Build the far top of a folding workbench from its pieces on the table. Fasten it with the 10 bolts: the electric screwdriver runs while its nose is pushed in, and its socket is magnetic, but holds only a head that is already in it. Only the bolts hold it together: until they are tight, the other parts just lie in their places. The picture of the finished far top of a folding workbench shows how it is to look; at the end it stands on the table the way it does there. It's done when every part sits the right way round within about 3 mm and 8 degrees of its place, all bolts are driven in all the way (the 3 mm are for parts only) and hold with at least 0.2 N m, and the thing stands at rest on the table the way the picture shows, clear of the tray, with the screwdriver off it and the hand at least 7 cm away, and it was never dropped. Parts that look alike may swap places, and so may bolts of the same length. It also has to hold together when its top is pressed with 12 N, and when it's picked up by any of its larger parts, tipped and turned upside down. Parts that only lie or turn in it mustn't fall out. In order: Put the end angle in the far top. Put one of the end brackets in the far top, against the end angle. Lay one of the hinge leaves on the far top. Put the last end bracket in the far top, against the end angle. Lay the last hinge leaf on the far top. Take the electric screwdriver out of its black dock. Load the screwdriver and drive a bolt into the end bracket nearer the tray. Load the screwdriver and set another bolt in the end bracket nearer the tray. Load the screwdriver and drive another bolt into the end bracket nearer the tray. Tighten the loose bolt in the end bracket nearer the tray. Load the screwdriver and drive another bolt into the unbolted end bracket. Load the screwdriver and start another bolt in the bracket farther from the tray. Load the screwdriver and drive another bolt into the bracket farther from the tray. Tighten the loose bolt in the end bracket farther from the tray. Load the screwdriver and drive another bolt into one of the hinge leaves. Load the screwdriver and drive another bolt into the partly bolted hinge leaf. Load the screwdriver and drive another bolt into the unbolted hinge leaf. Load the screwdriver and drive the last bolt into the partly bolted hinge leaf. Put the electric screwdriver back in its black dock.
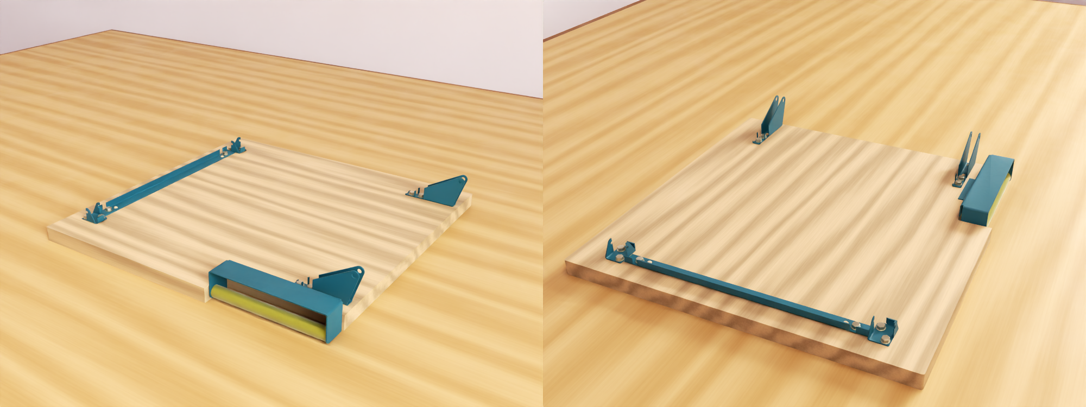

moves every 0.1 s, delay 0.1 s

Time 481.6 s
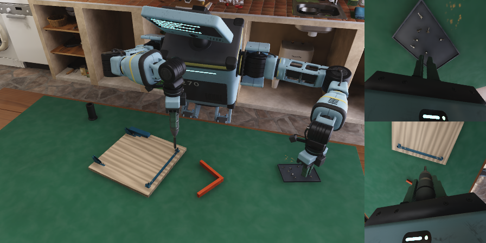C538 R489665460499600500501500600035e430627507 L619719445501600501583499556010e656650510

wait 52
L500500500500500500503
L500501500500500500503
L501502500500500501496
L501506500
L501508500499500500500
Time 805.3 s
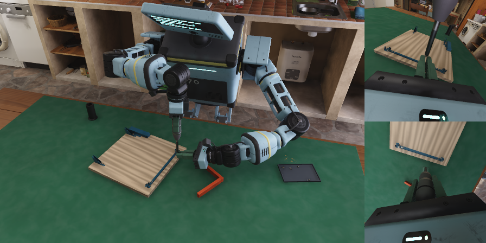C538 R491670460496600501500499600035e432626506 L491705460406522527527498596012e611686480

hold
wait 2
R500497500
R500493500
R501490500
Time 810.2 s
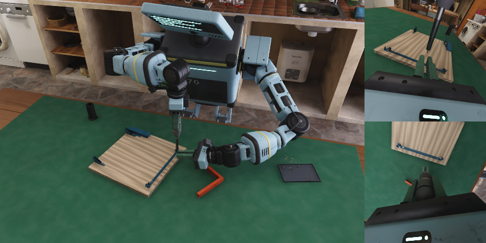C538 R491666460496600501500499600035e433625506 L491705460406522527527498596008e611686480

hold
hold
hold
hold
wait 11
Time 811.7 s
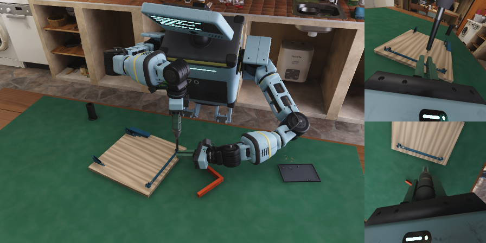C538 R491666460496600501500499600035e433625506 L491705460406522527527498596008e611686480

hold
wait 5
R499499500 L500500501499500500493
R496500497 L496502504498502498500
R491502493 L491504508496504494500
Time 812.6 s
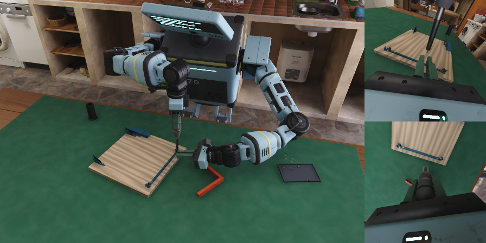C538 R490666460496600501500499600035e433625506 L491705460406522527527498596001e611686480

R483505486500502500500 L484505514492508488500
R477508480 L477507521488512483500
R471511473499503500500 L472510527486517479500
R467513469499504500500 L471513528485521477500
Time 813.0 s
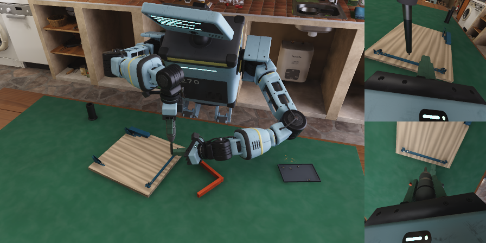C538 R484669454496600501501499600035e431627506 L484708466415541534539504592000e603678473

R465514468499503500500 L474512525488521479500
R466513468499503500500 L478510522491518483500
R471512472500503500500 L484511516494513489500
R477510477500502500500 L490512510497508493500
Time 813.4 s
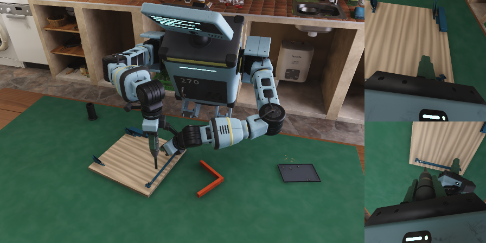C538 R469675440497600500507500600035e431631505 L472713478445570545566503575000e578666466

R484509484499502500500 L496512505499504497500
R490508490 L499510501
R495507496 L500507500500500500500
R500506500 L500504500
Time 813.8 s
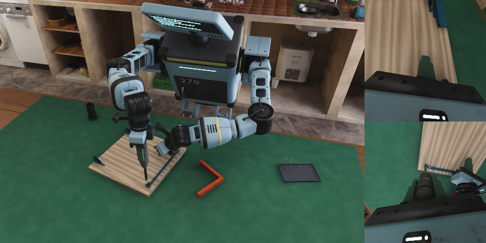C538 R461680432497600500510500600035e435634503 L470718480453575547572501570000e571666467

R501503501 L500503500
R500500500 L500502500
L500502500
L500502500
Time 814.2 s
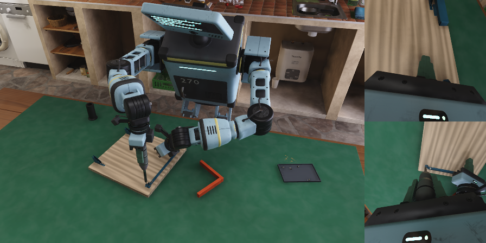C538 R460682432497600500510500600035e434635503 L470719480453575547572501570000e571667467

L500503500
L499504500
hold
hold
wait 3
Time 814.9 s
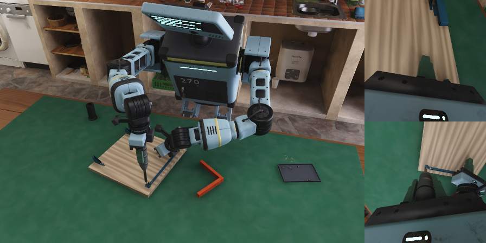C538 R461682432497600500510500600035e434635503 L470719480453574548572500570000e571667468

hold
hold
hold
hold
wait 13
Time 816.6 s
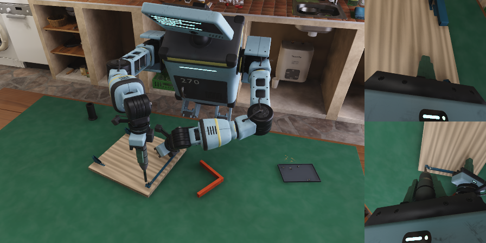C538 R461682432497600500510500600035e434635503 L470719480453574548572500570000e570667468

hold
hold
hold
hold
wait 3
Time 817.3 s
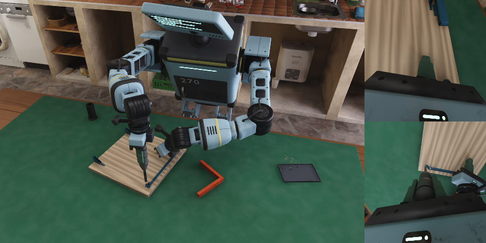C538 R461682432497600500510500600035e434635503 L470719480453574548572500570000e570667468

hold
hold
hold
hold
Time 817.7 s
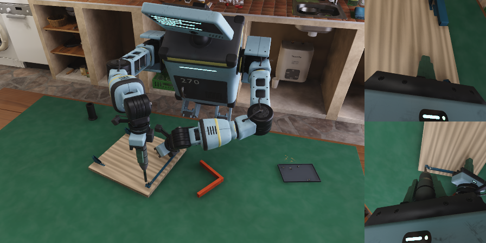C538 R461682432497600500510500600035e434635503 L470719480453574548572500570000e570667468

hold
hold
hold
hold
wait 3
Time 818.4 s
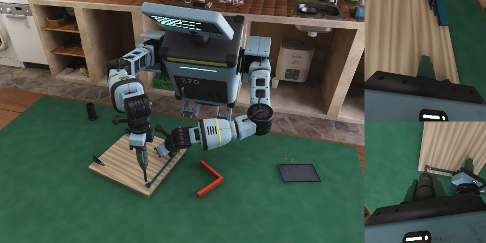C538 R461682432497600500510500600035e434635503 L470719480453574548572500570000e570667468

hold
hold
hold
hold
hold
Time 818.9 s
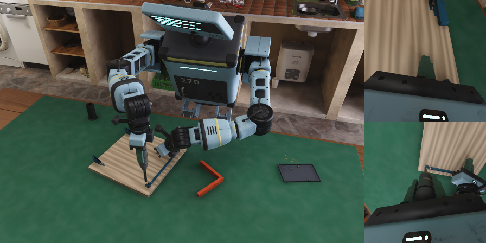C538 R461682432497600500510500600035e434635503 L470719480453574548572500570000e570667468

hold
hold
hold
hold
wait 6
